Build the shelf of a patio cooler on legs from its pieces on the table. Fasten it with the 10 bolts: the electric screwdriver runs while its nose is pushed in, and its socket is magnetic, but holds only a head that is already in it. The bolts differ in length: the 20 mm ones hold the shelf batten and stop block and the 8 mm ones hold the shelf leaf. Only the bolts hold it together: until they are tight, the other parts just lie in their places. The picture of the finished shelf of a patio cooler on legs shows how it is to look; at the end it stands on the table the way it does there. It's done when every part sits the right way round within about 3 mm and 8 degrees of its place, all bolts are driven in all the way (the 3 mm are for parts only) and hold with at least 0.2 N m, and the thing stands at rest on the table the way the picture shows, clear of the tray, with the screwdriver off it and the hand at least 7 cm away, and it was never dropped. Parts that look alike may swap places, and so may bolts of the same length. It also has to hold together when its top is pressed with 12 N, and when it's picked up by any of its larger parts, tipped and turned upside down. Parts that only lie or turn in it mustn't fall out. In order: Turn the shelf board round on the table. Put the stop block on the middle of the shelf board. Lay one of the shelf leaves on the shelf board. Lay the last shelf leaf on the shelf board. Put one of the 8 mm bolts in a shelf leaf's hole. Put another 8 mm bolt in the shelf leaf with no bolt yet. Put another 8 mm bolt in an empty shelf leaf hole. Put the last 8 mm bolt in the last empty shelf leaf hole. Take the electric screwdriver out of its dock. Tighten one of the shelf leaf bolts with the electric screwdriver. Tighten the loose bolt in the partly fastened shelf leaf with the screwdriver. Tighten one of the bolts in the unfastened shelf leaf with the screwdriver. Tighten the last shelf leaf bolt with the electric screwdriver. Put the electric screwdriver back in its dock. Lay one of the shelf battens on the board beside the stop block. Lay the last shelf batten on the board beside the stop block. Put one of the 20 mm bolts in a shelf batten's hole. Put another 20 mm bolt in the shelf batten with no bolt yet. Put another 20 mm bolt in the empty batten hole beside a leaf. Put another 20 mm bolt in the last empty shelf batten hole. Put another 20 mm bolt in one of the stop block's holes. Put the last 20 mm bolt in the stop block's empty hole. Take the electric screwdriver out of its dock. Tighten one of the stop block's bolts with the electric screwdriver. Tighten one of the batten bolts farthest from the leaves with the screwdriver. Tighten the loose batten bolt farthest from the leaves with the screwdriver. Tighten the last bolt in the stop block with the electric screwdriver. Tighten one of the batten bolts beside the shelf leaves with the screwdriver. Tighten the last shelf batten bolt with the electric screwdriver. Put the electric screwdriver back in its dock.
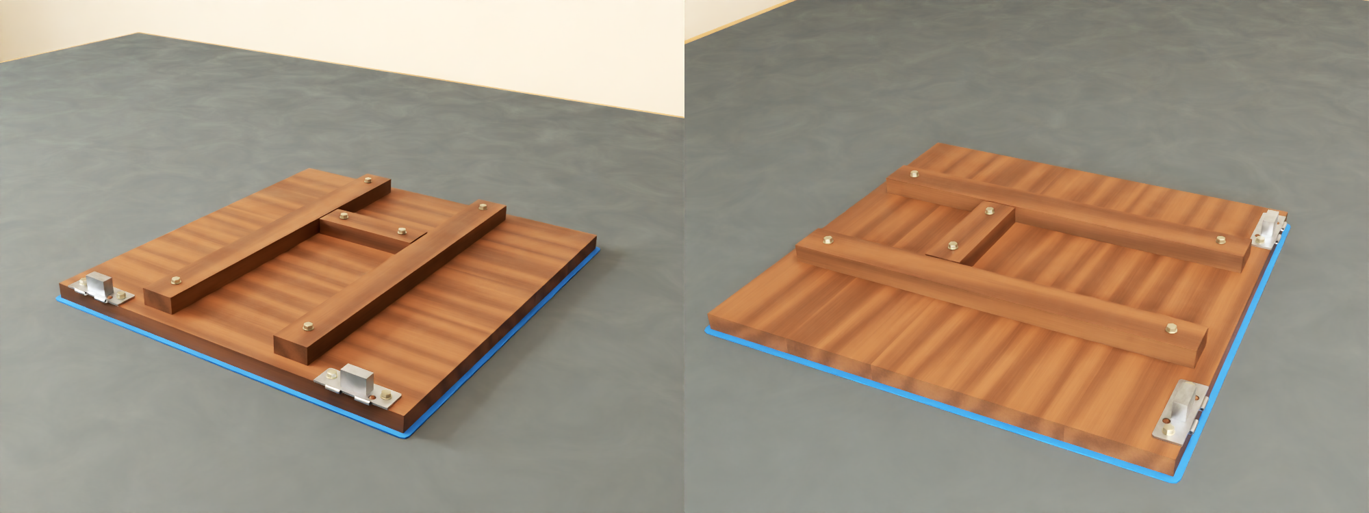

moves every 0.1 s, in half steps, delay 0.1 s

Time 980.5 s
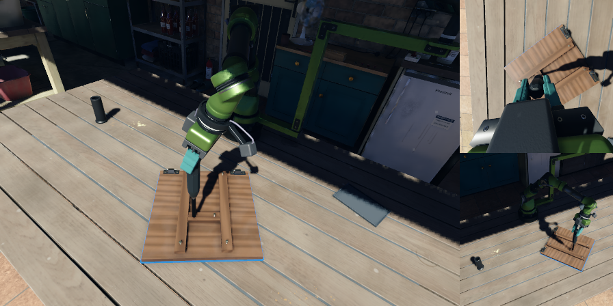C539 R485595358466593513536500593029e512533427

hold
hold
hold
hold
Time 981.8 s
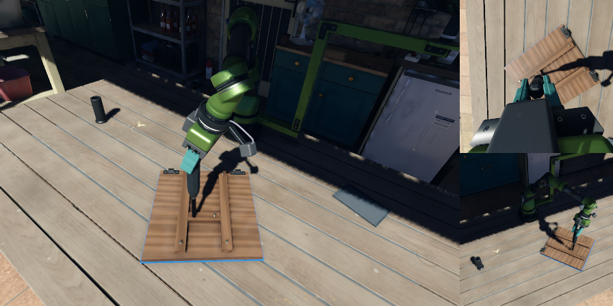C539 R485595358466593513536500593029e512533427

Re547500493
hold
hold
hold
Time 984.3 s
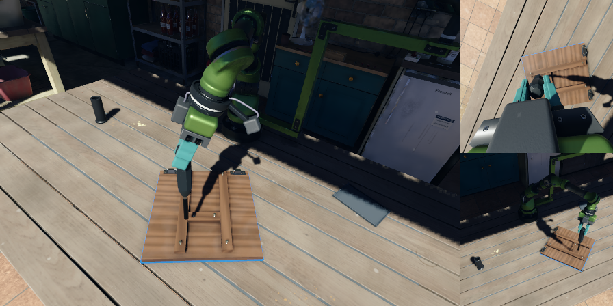C539 R481583345464593498493499600029e516536424

R490500461500468500500
R491502465500468500500
R493506473500472500500
R494510481500478500500
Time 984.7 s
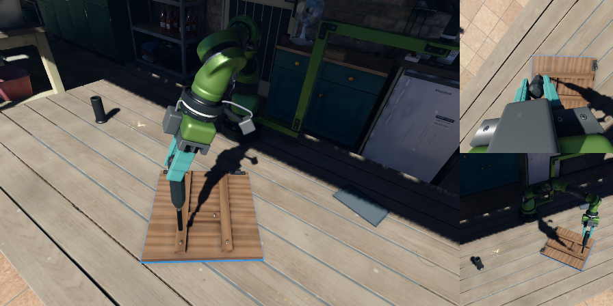C539 R480583338465593490471499596029e513540420

R498508488498486500500
R499506494500492500500
R500502498
hold
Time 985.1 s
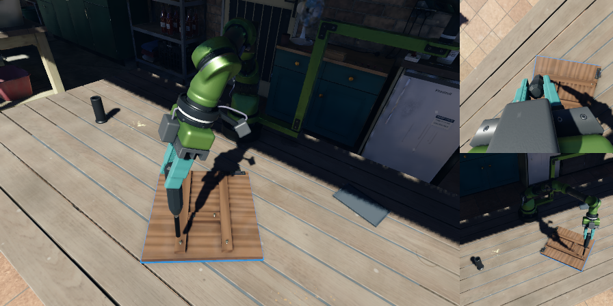C539 R479585335466593486460500592029e512540420

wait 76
R502500500
R502506500
R502514502
R504520501
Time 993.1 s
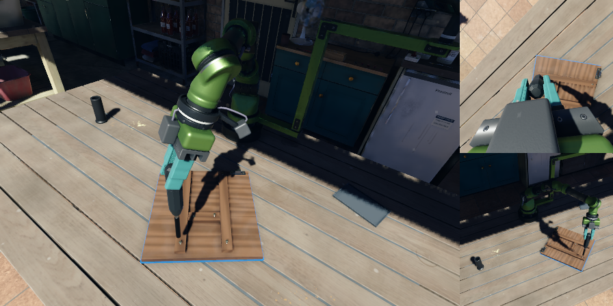C539 R479586335467593486460499592029e512541419

R504524501
R502520502
R500512502
R500506502
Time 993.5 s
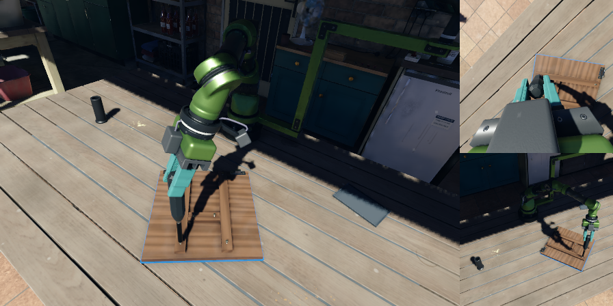C539 R480591335467593486460499592029e512540420

R500504500
R500502500
hold
hold
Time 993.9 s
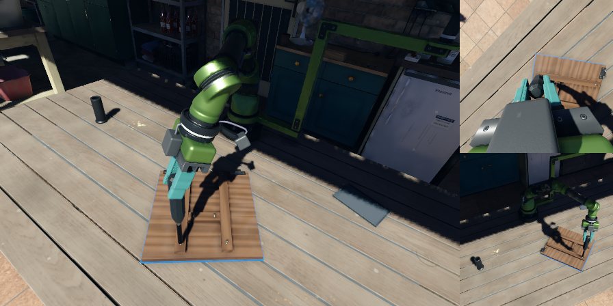C539 R479593335467593486460499592029e512540420

hold
hold
hold
hold
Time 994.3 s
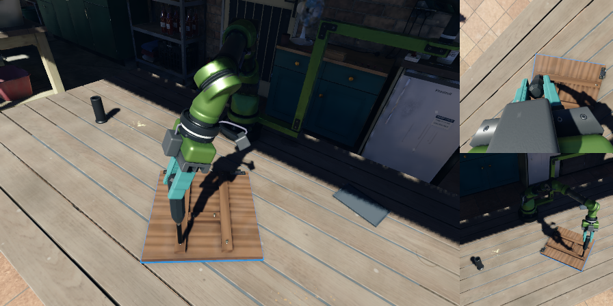C539 R479593335467593486460499592029e512540420

hold
R500500500
R500506500
R500512500
R500516502
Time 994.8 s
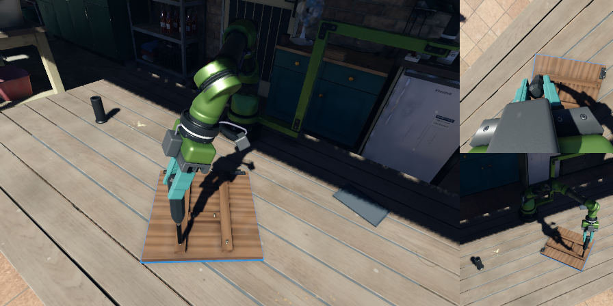C539 R479593335466593486460499592029e512540420

R498514500
R498512500
R500512500
R500514500
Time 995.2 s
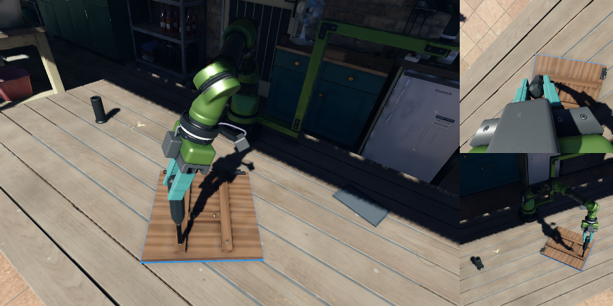C539 R479594336467593486460500592029e512539421

R500514500500500500500
hold
hold
hold
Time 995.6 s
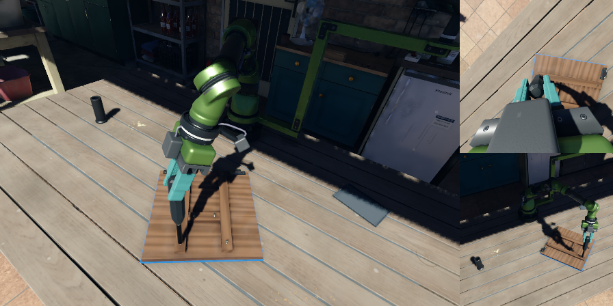C539 R479594336467593486460500591029e512539421

R500514500
hold
R500514500
hold
